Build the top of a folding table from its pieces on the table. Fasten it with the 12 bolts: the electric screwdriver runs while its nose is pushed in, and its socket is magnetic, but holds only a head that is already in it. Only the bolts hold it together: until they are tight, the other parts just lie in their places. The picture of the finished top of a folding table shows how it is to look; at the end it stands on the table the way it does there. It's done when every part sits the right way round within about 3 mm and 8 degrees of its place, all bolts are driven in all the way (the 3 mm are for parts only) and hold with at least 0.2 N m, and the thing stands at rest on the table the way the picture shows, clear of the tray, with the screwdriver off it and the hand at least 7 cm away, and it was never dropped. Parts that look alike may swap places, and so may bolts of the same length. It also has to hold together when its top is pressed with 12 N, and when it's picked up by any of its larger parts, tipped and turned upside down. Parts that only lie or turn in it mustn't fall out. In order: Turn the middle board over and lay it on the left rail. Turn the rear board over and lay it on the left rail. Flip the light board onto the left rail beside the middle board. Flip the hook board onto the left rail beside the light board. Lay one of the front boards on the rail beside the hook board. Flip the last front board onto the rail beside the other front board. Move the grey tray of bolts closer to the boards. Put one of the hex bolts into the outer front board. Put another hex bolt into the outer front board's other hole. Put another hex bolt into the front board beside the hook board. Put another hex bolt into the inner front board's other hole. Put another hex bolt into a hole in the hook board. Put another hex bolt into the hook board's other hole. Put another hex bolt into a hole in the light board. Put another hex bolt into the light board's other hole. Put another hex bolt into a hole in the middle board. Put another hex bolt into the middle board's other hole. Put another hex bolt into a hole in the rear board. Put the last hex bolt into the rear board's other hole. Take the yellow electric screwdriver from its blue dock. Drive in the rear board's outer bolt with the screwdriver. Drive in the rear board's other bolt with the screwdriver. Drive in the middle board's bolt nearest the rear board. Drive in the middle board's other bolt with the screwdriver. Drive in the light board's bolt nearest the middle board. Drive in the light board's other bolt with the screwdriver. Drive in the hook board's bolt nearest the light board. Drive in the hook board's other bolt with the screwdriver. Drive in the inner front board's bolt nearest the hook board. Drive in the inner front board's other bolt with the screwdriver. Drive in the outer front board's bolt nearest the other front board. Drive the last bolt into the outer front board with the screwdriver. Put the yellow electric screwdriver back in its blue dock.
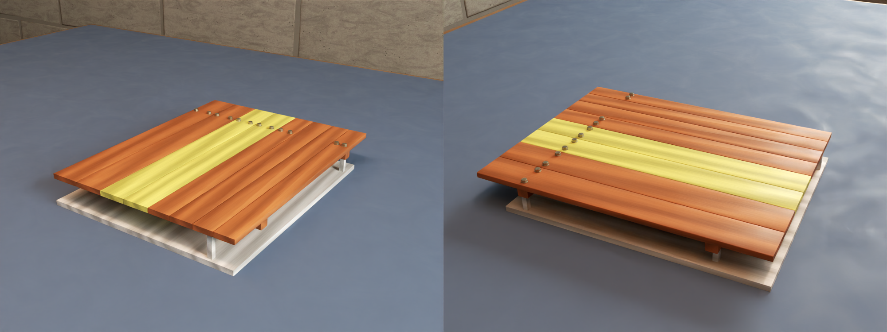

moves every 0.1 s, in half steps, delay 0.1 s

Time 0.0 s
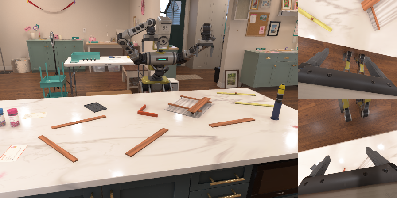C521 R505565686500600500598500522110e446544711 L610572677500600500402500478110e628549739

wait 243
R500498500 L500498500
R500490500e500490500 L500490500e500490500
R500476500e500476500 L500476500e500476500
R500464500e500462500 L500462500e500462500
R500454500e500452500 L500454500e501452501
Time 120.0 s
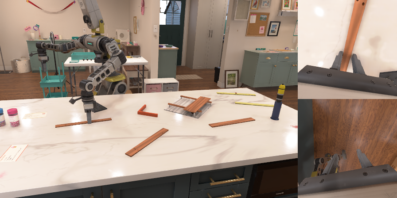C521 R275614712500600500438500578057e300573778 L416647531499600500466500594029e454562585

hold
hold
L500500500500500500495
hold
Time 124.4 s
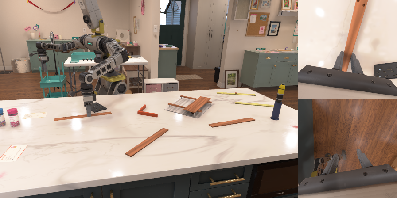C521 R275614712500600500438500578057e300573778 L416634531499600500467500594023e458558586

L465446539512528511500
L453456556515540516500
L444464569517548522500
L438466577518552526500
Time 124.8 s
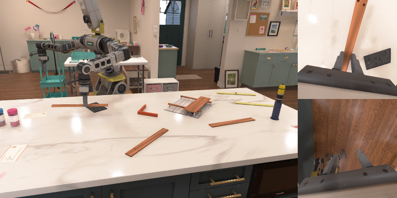C521 R275614712500600500438500578057e300573778 L409622539492599508487491599023e461555587

L438466580518554529500
L439468582515554532500
L438468580512552535500
L438468577511552536500
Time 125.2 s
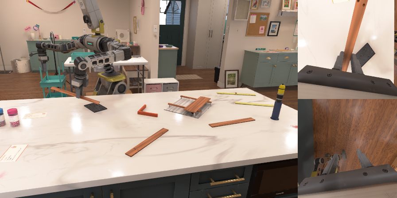C521 R275614712500600500438500578057e300573778 L396615556479594526529481594023e463555588

L438466577511550539500
L436466579508548541500
L436464582505546544500
L436464584503544545500
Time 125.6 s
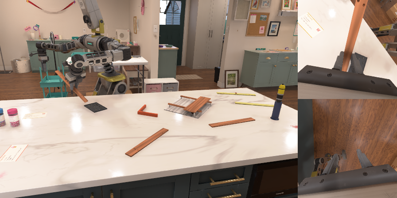C521 R275614712500600500438500578057e300573778 L382608573466584543566489574023e462555588

L436464582503542548500
L440462580502540550500e489500494
L442460579500538551500
L441460578499536552500
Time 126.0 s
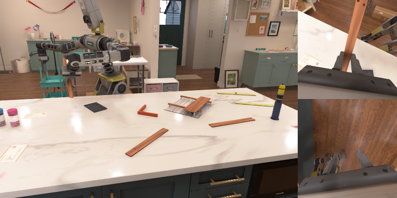C521 R275614712500600500438500578057e300573778 L369600591455569557586515549023e460556587

L439462576497532554500
L438462577496530555500
L438462577495528558500
L438462577494524559500
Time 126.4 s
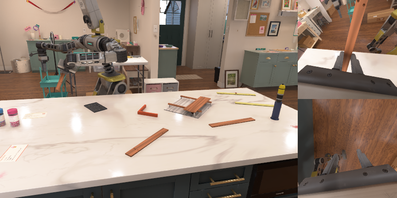C521 R275614712500600500438500578057e300573778 L356592608447551568582550527023e456559585

L439462576492520560500e462522491
L439462576491518562500
L442462576491516562500
L443462578491512562500
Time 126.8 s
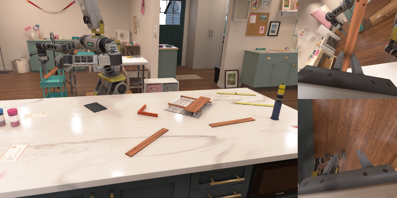C521 R275614712500600500438500578057e300574778 L343583625441529575555583511023e447564583

L445464571491508559500
L450468561491506553500
L461476546493502544500
L474484531495500531500
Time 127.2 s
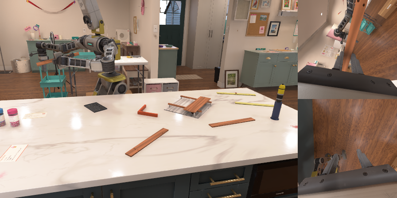C521 R275614712500600500438500578057e300574778 L331576641439508579515599502023e435574584

L485490519498500518500
hold
L499500501
hold
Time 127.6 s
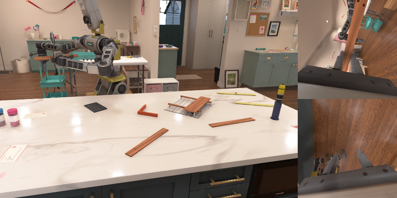C521 R275614712500600500438500578057e300574778 L327573645439500579500600500023e431579585

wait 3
B499500498
R500500508500502500500 L497500505500502500500 B493500488
R501500528500506500500 L489500518500506500500 B484500470
R504498553500510500500 L478498536500510500500 B475501453
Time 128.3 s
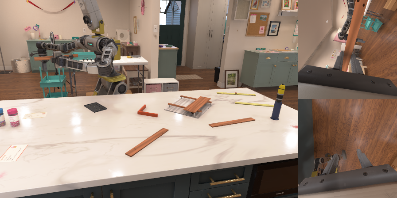C521 R276614715500600500439500579057e302574781 L327574647440500580500600500023e430579586

R508498563499512501500 L475498544500512500500 B470502444
R509500549500510500500 L483500534500510500500 B470502444
R507500520500506500500 B475501453
R496500487500498500500 L503500489500498500500 B484500470
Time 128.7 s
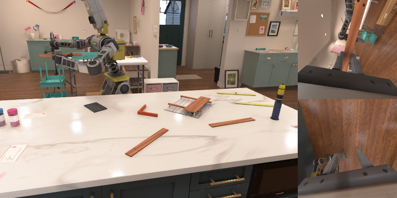C521 R293614756500600500461500592057e337566816 L325573677462500593500600500023e409581594

R487500458500490500500 L510500467500490500500
R481500439501488499500 L514502453500486500500 B497500500
R483500445501490499500 L514502458500490500500 B493500502
R495500470500492500500 L514498480500496500500 B486500500
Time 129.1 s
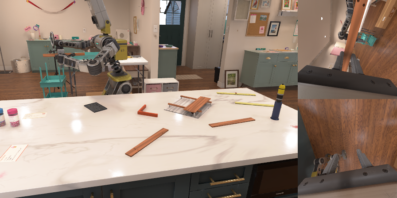C521 R295614754500600500460500592057e336572813 L329573676460500591500600500023e415580593

R500500492 L509498495500498500500 B479500499
R499500499 B474500499
R499500499 B469500500
L500498500 B464500500
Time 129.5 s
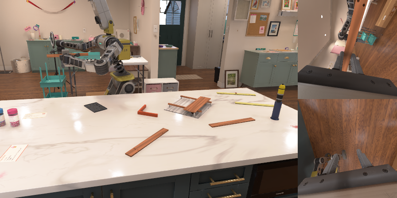C521 R301614754500600500457500590057e341574812 L338573677458500591500600500023e426579596

B459500500
B454500500
B450500500
B446500500
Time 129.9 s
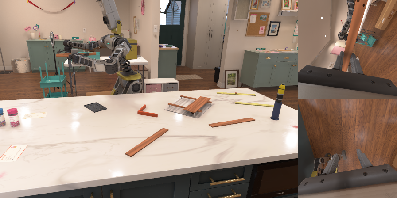C521 R319614762500600500457500590057e361574822 L356573685458500591500600500023e446579605

B443500500
B439500500
B436500500
B434500500
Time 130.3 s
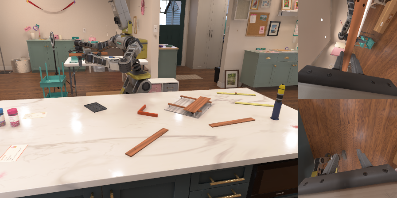C521 R339614771500600500457500590057e378574830 L375573694458500591500600500023e464579613

B431500500
B429500499
B427500499
B427500500
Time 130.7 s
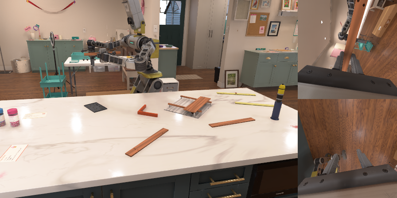C521 R366614784500600500457500590057e405574843 L402573707458500591500600500023e490579626

B426500500
B426500500
B425500500
B426500500
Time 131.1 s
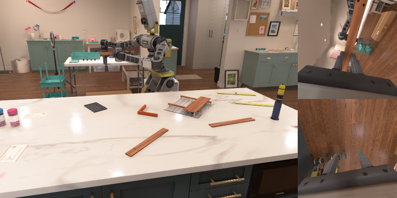C521 R399614800500600500457500590057e442574860 L435573723458500591500600500023e527579643

B427500500
B429500500
B430500500
B432500500
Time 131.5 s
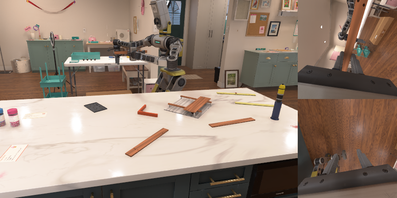C521 R424614811500600500457500590057e463574870 L460573735458500591500600500023e548579653

B435500500
B439500500
B442500500
B445500500
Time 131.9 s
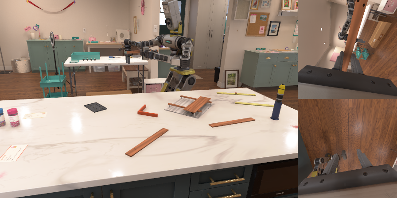C521 R450614823500600500457500590057e489574882 L486573747458500591500600500023e574579665

B449500499
B453500499
B458500500
B463500500
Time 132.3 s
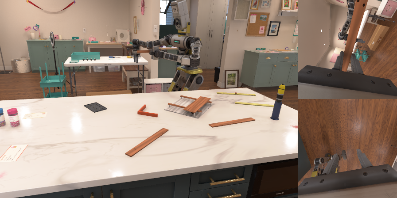C521 R470614833500600500457500590057e509574892 L506573756458500591500600500023e594579675

B468500500
B473500500
B478500500
B484500500
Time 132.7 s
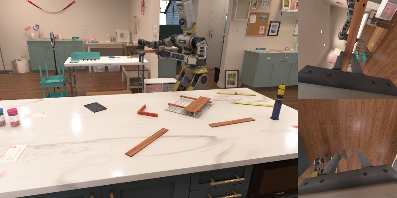C521 R484614840500600500457500590057e524574899 L520573763458500591500600500023e609579682

B489500500
hold
R500500497 L500500497 B500500503
R498500491500498500500 L502502493500498500500 B505500508
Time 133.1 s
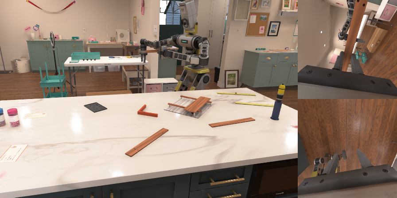C521 R488614842500600500457500590057e527574900 L524573765458500591500600500023e612579683

R495500483500496500500 L505502488500496500500 B508501516
R494500476500496500500 L508500485500494500500 B512501524
R493500471500494500500 L510500481500494500500 B516501531
R493500471500492500500 L510500481500494500500 B520500538
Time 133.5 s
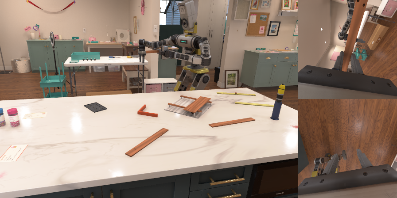C521 R483614831500600500451500587057e518576892 L524573757452500588500600500023e617579681

R494500473500494500500 L510500481501494501500 B523500545
R496500471500494500500 L511500482501492501500 B527501552
R499500472501494501500 L514500482500494500500 B530502558
R499500472501494501500 L514500482500494500500 B533502563
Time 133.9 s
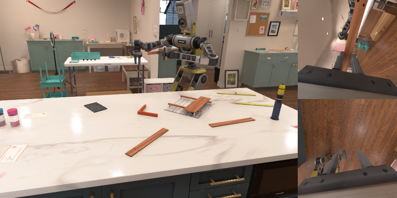C521 R472614803500600499436501577057e497578868 L525573737436500577499600500023e630578678

R500500476500494500500 L512502486 B535502568
R503500479 L510500491500496500500 B537503572
R504500480500496500500 L510500491500496500500 B539503576
R504500483500496500500 L512500492500496500500 B541503579
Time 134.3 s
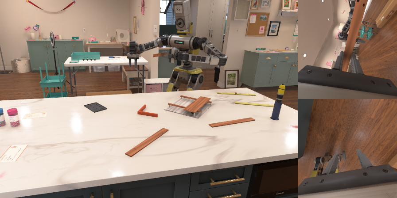C521 R463614761500600500419500559057e474579830 L531573710420500560500600500023e648577677

R502500487500496500500 L509500495 B542503581
R503500489 L506500497500498500500 B543503582
R505500493 L506500497 B543503584
R503500495500498500500 L504500499501498501500 B543504584
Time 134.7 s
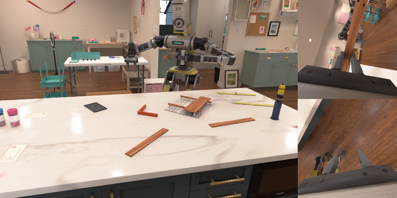C521 R465614713500600500406500535057e457580782 L544573683407500537500600500023e665576680

R503498497 L504500499 B543504584
L501500499 B542503582
R499500501 L497500500 B541503580
R496500504499502501500 L494498503 B540503578
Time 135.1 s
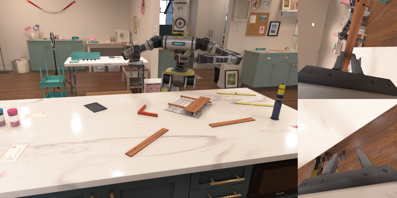C521 R478614668500600501400500510057e453580733 L562573659401499511499600500023e680576688

R495500507 L494498503500502500500 B539503575
R492500510500502500500 L493500501 B537502571
R488500511500504500500 L489500499500504500500 B534502566
R485500511500504500500 L487500498500504500500 B531502561
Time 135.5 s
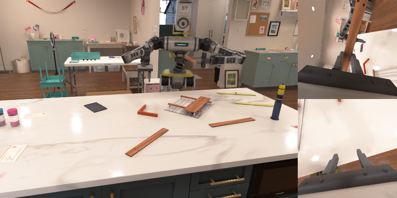C521 R497614633500600500401500488057e459579691 L581573642401499490499600500023e690576696

R485500511500504500500 L487500498500504500500 B528501555
R481498512500506500500 L485500498500504500500 B525501549
R478498512500506500500 L482500498500506500500 B522501542
R479500513499506499500 L482500498500506500500 B519501535
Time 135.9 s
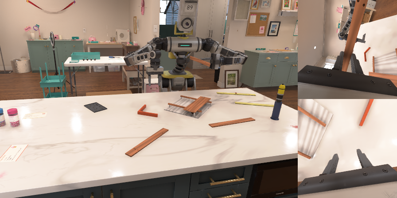C521 R513614612500600500403500475057e466579663 L596573632403500476500600500023e695577700

R477500513499506499500 L482500495500506500500 B515500528
R474500513500506500500 L479500495500506500500 B511500521
R474500513500506500500 L478498496500506500500 B507500514
R472500514500506500500 L478498496500506500500
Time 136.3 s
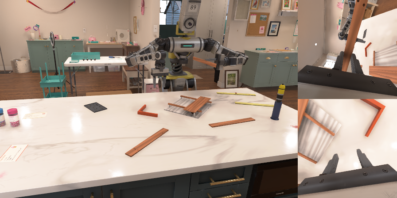C521 R520614602500600500404500471057e469577651 L602573626404499472499600500023e697579700

R472500514500506500500 L479500495500506500500
R477500513500506500500 L480500496500506500500
R487500506 L489500497
L496500498
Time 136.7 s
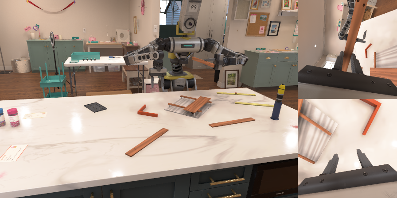C521 R515614604500600500403500475057e465574654 L598573625403499476499600500023e694580695

R499500501
hold
hold
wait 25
R501500501500500500507
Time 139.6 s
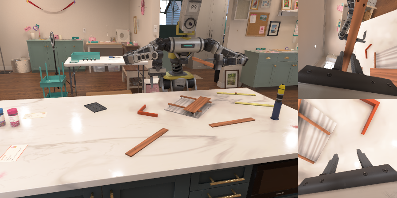C521 R515614604500600500403500475057e465574654 L598573625403499476499600500023e695580695

R508496503500498494500 L500500500494500500500
R521492505502494487500 L500500500487500498500
R538484509505488479500 L500502500478500493500
R555476513506484468500 L500502500468500491500
